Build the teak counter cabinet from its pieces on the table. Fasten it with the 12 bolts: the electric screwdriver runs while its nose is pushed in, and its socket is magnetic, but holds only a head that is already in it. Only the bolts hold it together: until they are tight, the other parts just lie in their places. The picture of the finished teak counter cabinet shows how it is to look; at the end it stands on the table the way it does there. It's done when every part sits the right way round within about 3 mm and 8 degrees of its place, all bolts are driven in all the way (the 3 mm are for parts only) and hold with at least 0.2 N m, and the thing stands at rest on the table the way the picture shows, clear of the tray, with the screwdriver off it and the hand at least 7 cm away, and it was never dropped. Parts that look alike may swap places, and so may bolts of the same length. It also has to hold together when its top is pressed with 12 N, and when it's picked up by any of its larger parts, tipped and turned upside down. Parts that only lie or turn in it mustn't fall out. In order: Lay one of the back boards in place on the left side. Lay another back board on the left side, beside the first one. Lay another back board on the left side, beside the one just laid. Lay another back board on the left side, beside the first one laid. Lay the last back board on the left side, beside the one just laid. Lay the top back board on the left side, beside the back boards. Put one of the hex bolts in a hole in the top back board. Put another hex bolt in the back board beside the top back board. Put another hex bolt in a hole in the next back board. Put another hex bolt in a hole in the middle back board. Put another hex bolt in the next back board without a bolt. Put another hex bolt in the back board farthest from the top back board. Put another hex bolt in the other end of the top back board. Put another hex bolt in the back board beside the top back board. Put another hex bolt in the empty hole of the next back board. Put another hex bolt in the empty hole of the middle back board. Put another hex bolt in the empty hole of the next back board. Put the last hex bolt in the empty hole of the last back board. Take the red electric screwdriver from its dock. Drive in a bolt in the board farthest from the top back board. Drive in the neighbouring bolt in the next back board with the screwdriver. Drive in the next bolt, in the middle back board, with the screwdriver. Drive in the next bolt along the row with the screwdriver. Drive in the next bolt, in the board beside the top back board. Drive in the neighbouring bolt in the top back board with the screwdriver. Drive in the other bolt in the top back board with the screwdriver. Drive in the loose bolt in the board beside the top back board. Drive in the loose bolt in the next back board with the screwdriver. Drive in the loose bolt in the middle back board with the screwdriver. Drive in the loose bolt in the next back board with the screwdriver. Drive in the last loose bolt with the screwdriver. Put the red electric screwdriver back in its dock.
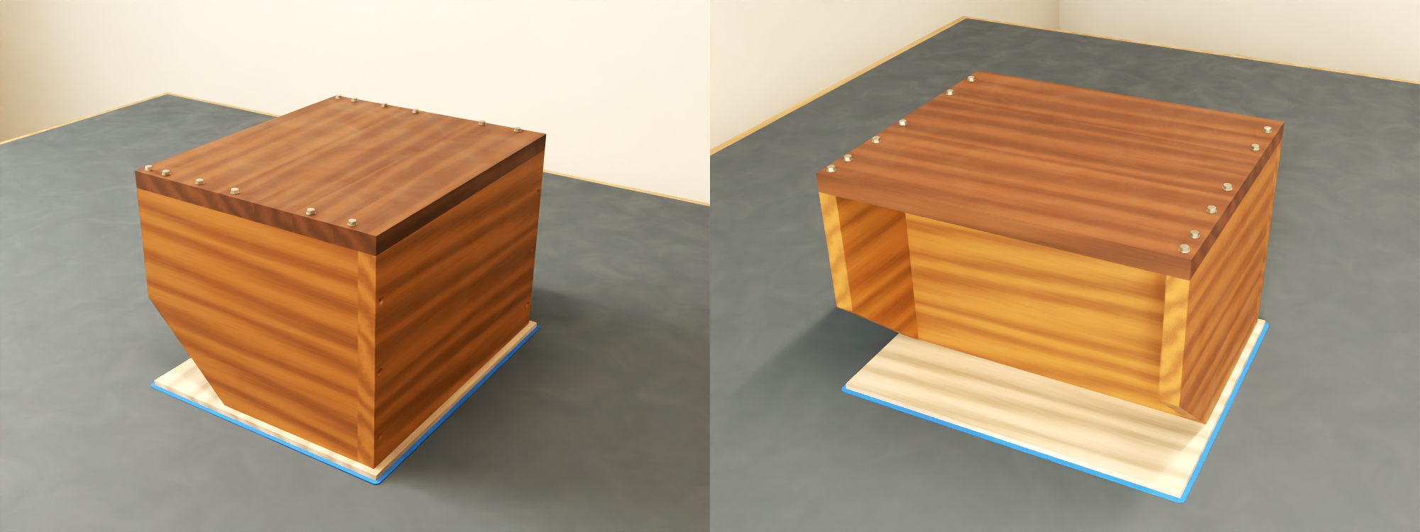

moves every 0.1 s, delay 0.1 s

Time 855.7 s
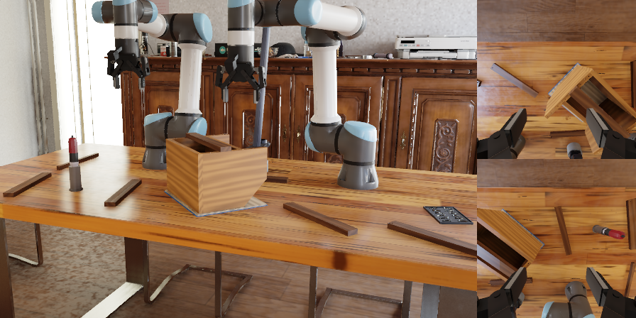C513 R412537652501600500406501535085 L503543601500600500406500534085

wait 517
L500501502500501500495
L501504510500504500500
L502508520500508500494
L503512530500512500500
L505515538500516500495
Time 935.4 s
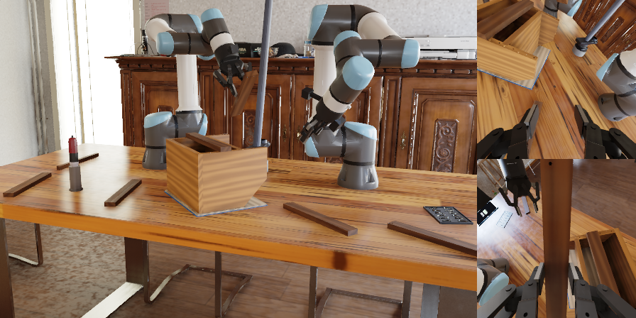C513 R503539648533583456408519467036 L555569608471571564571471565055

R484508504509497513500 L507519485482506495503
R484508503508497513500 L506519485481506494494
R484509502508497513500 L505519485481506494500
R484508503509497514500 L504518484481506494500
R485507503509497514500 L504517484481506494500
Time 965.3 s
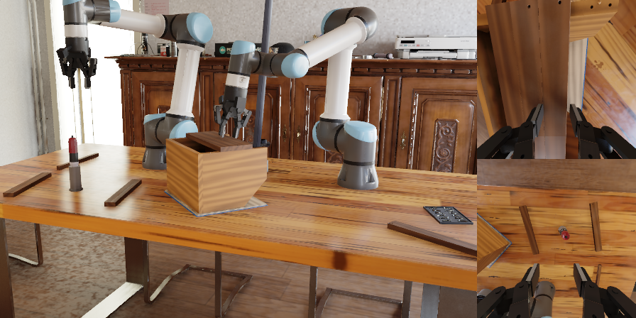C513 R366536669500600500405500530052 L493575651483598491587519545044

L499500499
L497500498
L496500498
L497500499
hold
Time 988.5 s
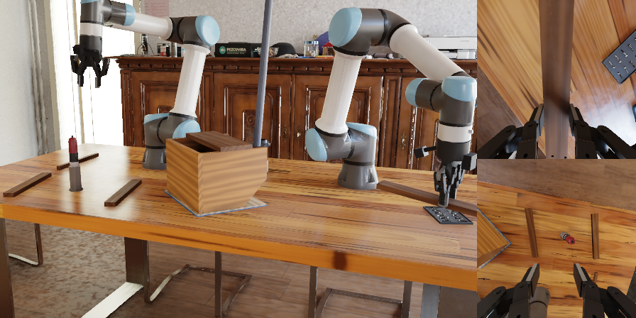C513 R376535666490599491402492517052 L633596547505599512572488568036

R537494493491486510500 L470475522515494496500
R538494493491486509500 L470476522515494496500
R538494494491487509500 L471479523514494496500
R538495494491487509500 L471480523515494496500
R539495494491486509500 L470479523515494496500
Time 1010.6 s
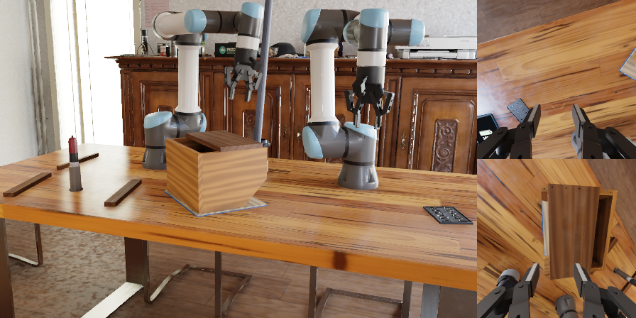C513 R502544661485599492412483455053 L591556585500600500418500557049

hold
hold
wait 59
R497500500
R489502499500501500500
R479505498500503499500
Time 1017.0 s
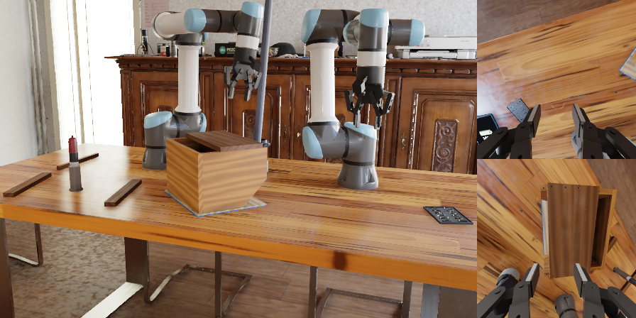C513 R501544661485599492412483455053 L591556585500600500418500557049

R467509498500505498500
R456512497501507498500
R452513497501508498500
R450514497501508498500
R449514497500508498500
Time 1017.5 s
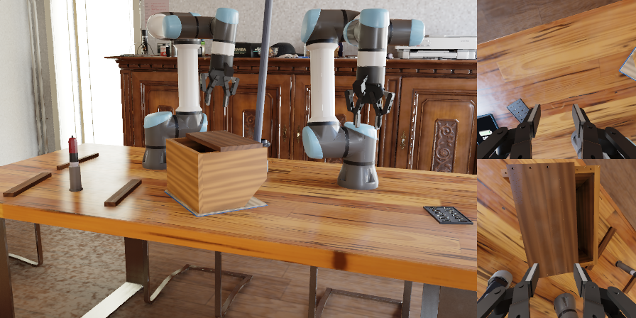C513 R480550660488599495407487465053 L591556585500600500418500557049

R449515498500508498500
R449514498500508499500
R448515497500509499500
R449516497500508498500
R449518497500508498500
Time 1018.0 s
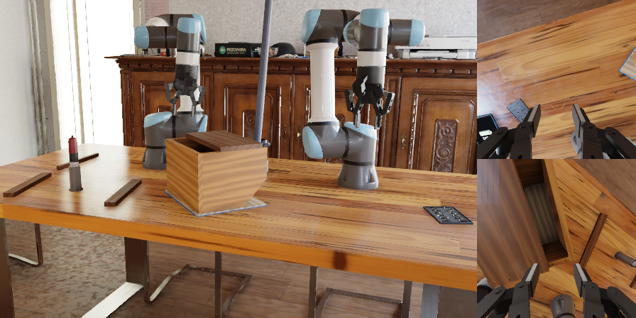C513 R452559658492600497402492480053 L591556585500600500418500557049

R450519498501508499500
R450521498501509499500
R451525500500509499500
R453529501500508499500
R457532502500508499500
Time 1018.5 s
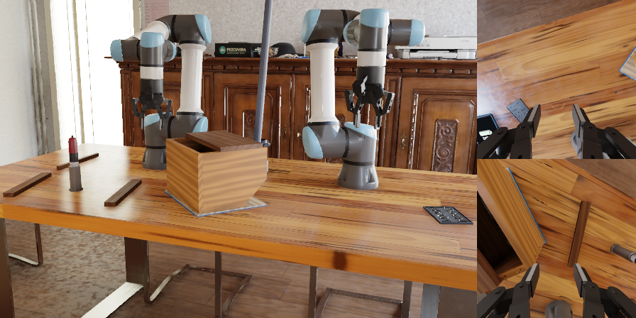C513 R426571657496600499400496496053 L591556585500600500418500557049

R459534503500508499500
R462534504500507499500
R467531505500506499500
R476523504500505499500
R485514502500503500500
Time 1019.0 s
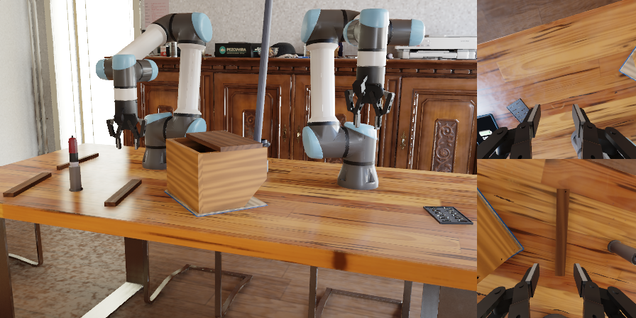C513 R405588660501600500400501509053 L591556585500600500418500557049

R493507501
R498502500
hold
R500500500
hold
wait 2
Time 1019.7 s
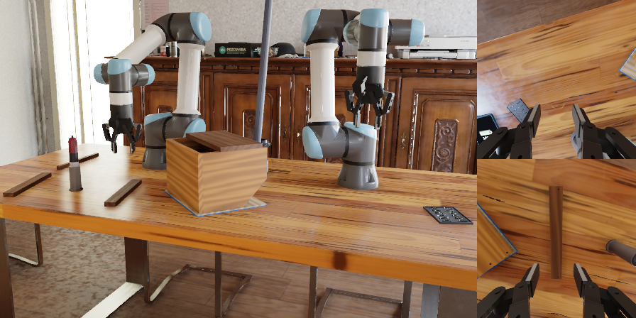C513 R403591660500600500401500511053 L591556585500600500418500557049

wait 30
R500501500
R500508499
R500518497500500500503
R500532495
R500542494500500500497
R500546494
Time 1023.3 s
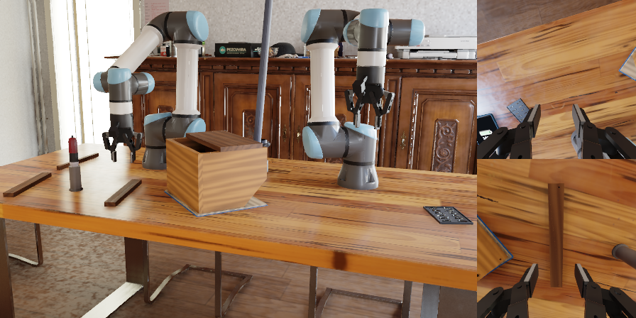C513 R403601658500600501401500511055 L591556585500600500418500557049

R501542495
R501534497
R500523499
R500516500
R500514500
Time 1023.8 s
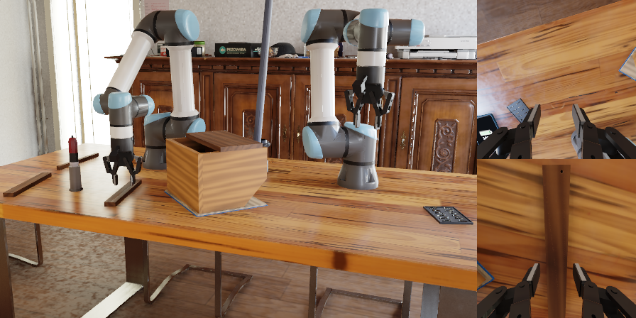C513 R403619656500600501401500511051 L591556585500600500418500557049

R500510500
R500505500
R500502500
hold
R500501500
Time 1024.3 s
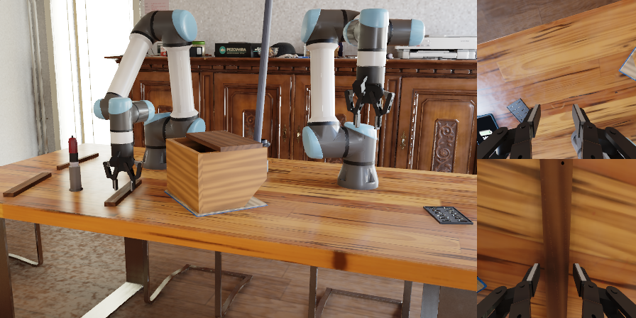C513 R403623656500600500401500511051 L591556585500600500418500557049

hold
hold
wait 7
R500500500500500500480
hold
hold
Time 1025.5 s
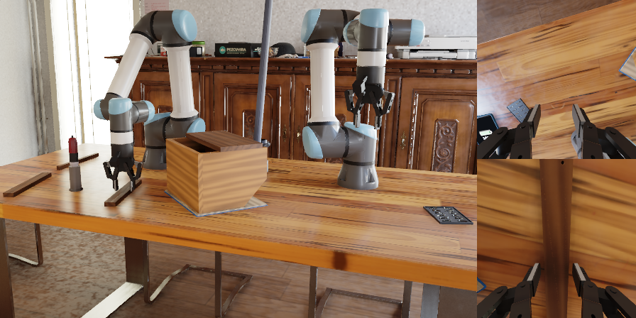C513 R403623656500600500401500511038 L591556585500600500418500557049

hold
hold
R500500500500500500492
hold
hold
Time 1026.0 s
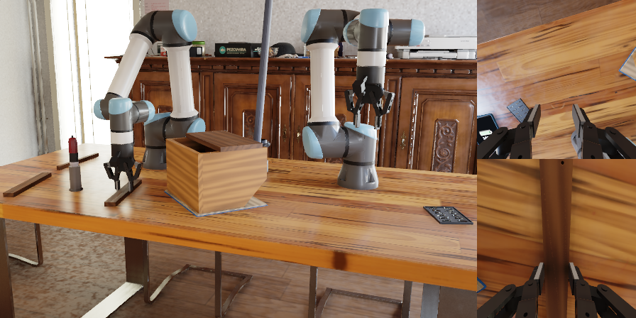C513 R403623656500600500401500511036 L591556585500600500418500557049

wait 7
R499497500
R499489500
R500480500
R500472500500501500500
R501465499500503500500
R505459500501509500500
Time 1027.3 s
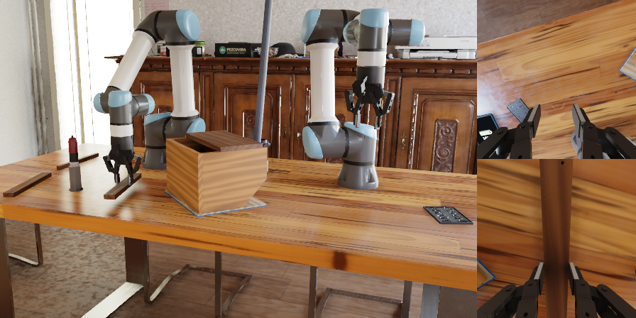C513 R402615656500600500401500511036 L591556585500600500418500557049

R508456501502515500500
R509460503503518499500
R509463503503519499500
R510467503503519499500
R510470502503518499500
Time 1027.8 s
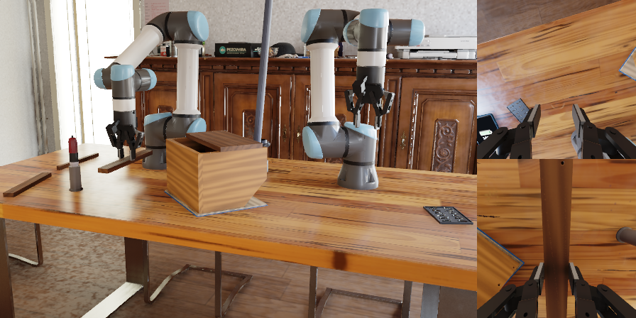C513 R406593657500600502407499537036 L591556585500600500418500557049

R510471501503518499500
R510472500503519499500
R511474500503519499500
R512474500503518499500
R513476500503518499500
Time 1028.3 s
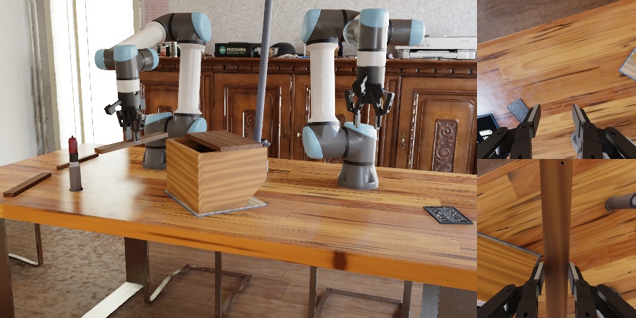C513 R412578658503600507426498567036 L591556585500600500418500557049

R513478499502518500500
R514480497502518500500
R516483495502518499500
R518486494502518500500
R518488492502519500500
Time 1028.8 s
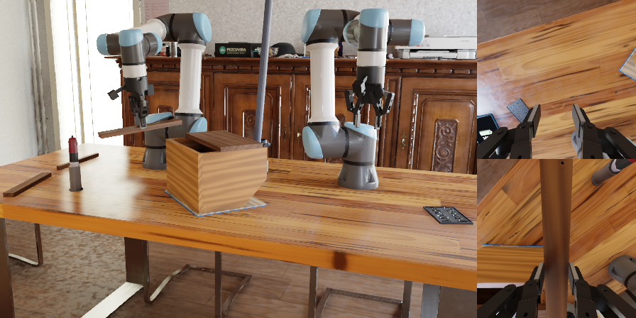C513 R420566657506599509452495588036 L591556585500600500418500557049

R518489491502518500500
R519490491502518500500
R519491491501518500500
R519493490501519500500
R519493490501518500500
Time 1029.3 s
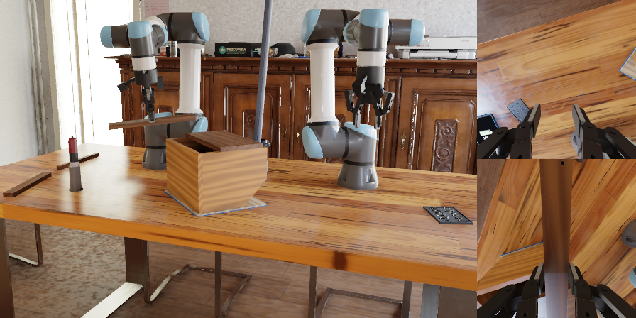C513 R430560653508599510486491599036 L591556585500600500418500557049

R519494491501518500500
R519493490501518501500
R520494490502518500500
R519493490502518500500
R519493490501518500500
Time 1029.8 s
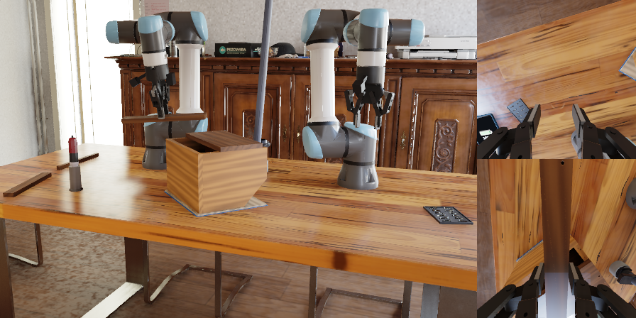C513 R441557647510599510521488597036 L591556585500600500418500557049

R519493489501518500500
R520493489501518501500
R520495489502518501500
R520494489501518500500
R519494489501518500500
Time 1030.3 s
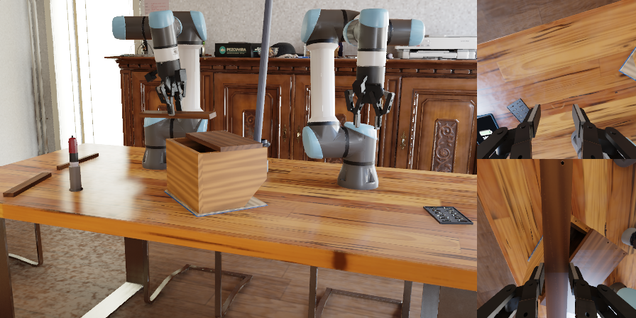C513 R451553641512599509553486583036 L591556585500600500418500557049

R519493489501518500500
R519494490502518500500
R519495491501518500500
R518494492501516501500
R515495493501514501500
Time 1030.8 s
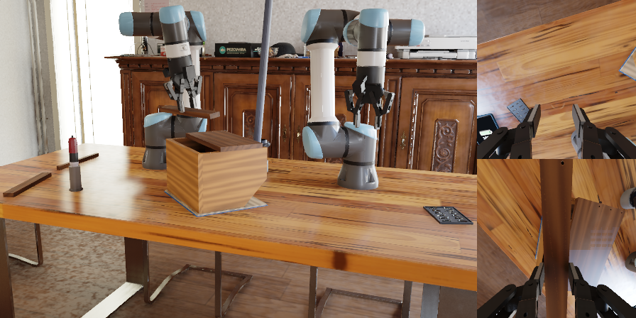C513 R462550636514599508579484560036 L591556585500600500418500557049

R511496494501511500500
R507498496500507500500
hold
hold
hold
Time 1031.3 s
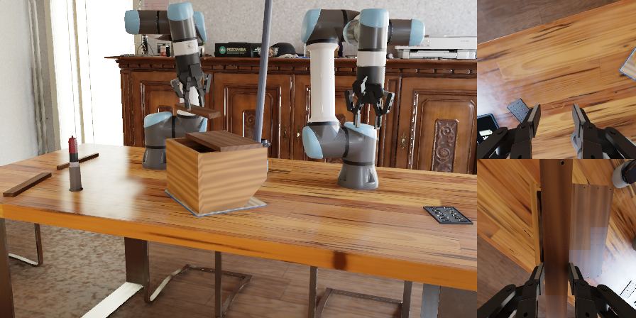C513 R467548633514599507588485545036 L591556585500600500418500557049

hold
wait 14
R500504501
R499511502
R499520504
R498528505
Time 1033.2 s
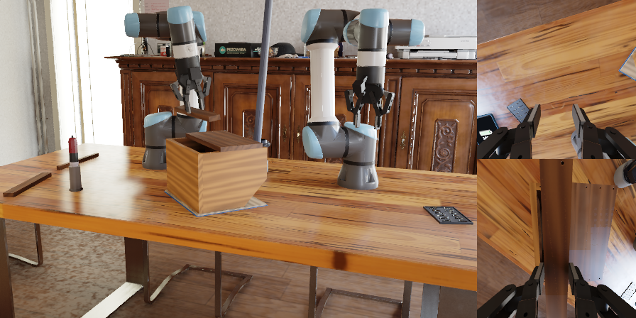C513 R467552634514599507588485545036 L591556585500600500418500557049

R497533505
R497533506
R498528505
R500521503
R501515501
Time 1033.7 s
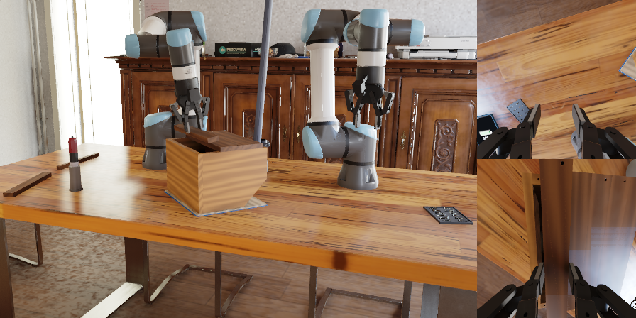C513 R466568636514599507588484545036 L591556585500600500418500557049

R501512501
R501510501
R501506501
R501504501
hold
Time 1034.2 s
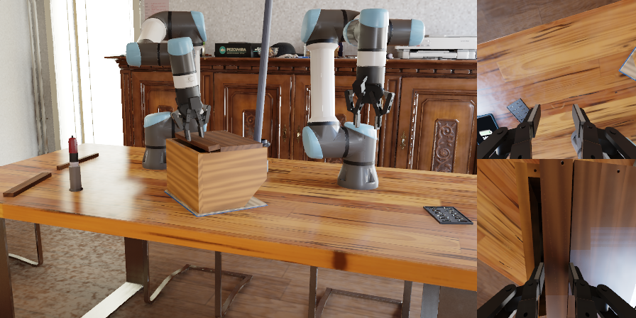C513 R466574637514599507588485545036 L591556585500600500418500557049

R500502501
R500502500
hold
hold
hold
hold
R500501500
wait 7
R500501500500500500515
R500501500500500500508
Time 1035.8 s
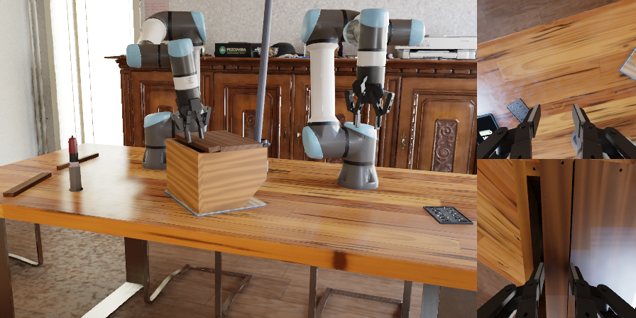C513 R466575637514599507588485546036 L591556585500600500418500557049

hold
hold
R501500500
R502500501
R503499502
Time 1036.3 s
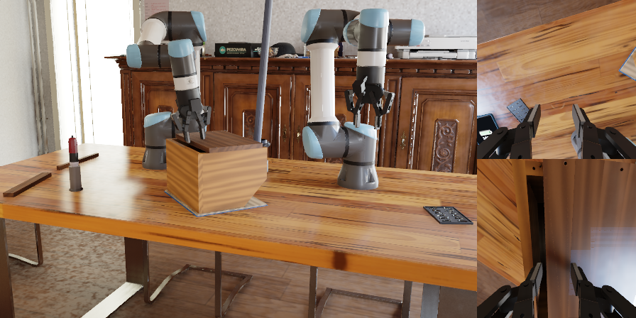C513 R466575637514599507588485546044 L591556585500600500418500557049

R503499502
R502500501
R502501501
hold
hold
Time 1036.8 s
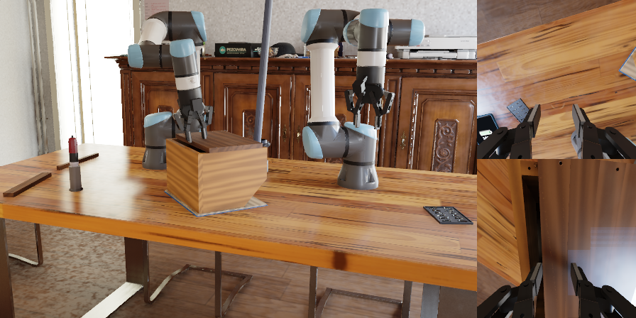C513 R468575638514599507588485546044 L591556585500600500418500557049

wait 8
R497495499
R494488497500500500504
R493477494
R495469493500500500508
R497462492
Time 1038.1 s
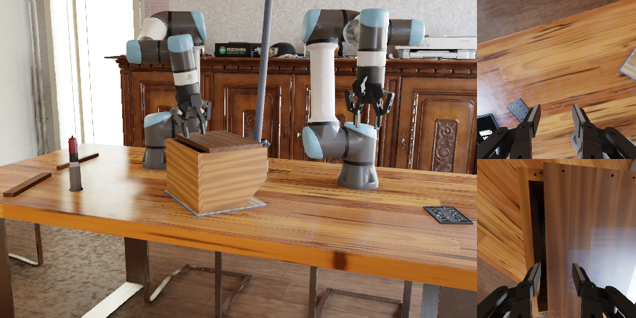C513 R466570637514599506588485546048 L591556585500600500418500557049

R499459491
R500461492
R501465494501500500500
R501473495
R501482497
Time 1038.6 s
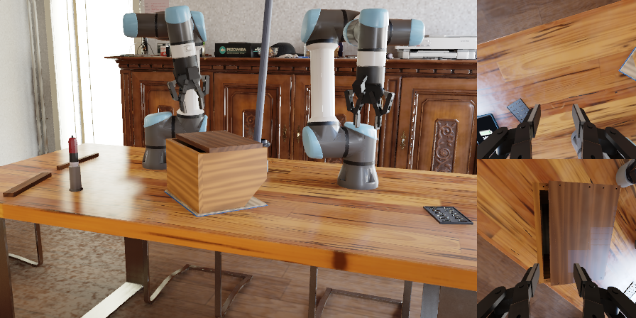C513 R465549633514599506588485546052 L591556585500600500418500557049

R500492498
hold
R500500500
hold
hold
hold
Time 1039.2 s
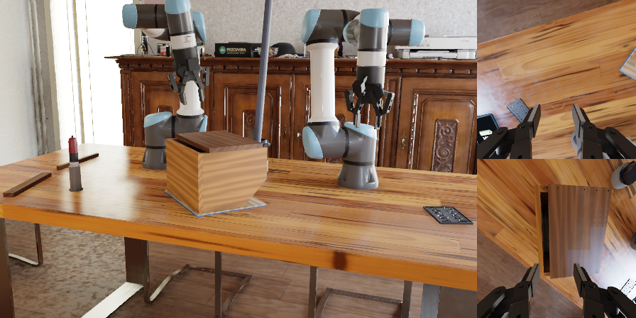C513 R465544632514599507588485545052 L591556585500600500418500557049

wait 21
R494501501500501500500
R485503504
R473504507500502500500
R462506510500504501500
R453508512500505502500
R450509513500505502500
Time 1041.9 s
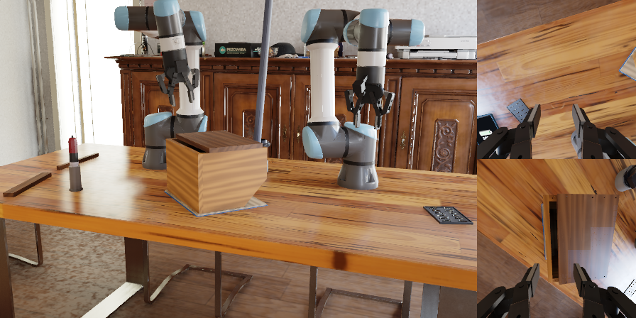C513 R454546635514599506589485542052 L591556585500600500418500557049

R448510513500505502500
R448510514501505502500
R449510514501505502500
R447510514500505502500
R448510514500505502500
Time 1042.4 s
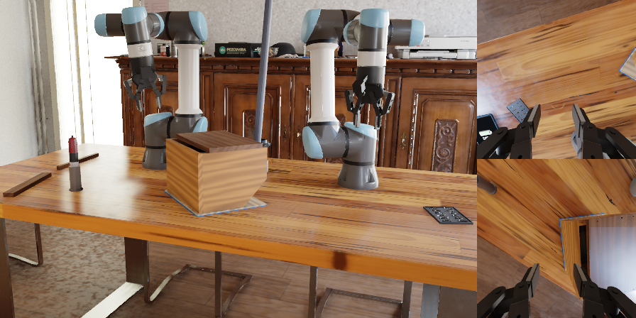C513 R427551642512599506593487533052 L591556585500600500418500557049

R448510515500505502500
R449509515500505503500
R448508514500506503500
R448508513500505502500
R449509514500505502500
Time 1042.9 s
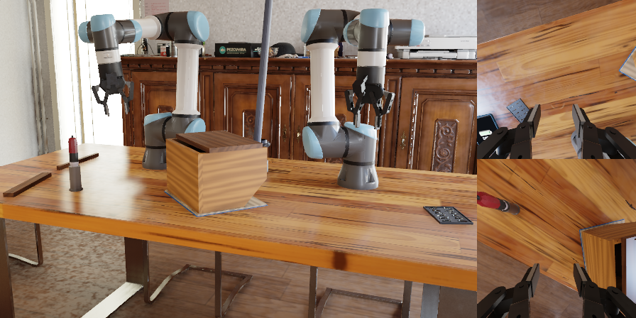C513 R398556650510599504597489524052 L591556585500600500418500557049

R449511514500505503500
R449512516500505503500
R448512516500505502500
R447511515500505502500
R447512514500505502500
